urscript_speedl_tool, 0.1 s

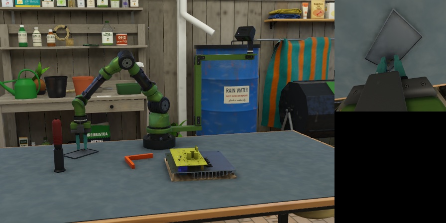R -425 480 1781, 0 100 0, -99 0 -16, 23. Camera 510, 0 17 99, 100 1 0

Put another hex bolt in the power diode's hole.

speedl(in_tool([0.000, -0.001, 0.031, 0.00, 0.00, -0.07]), a=5)
rq_move(192)
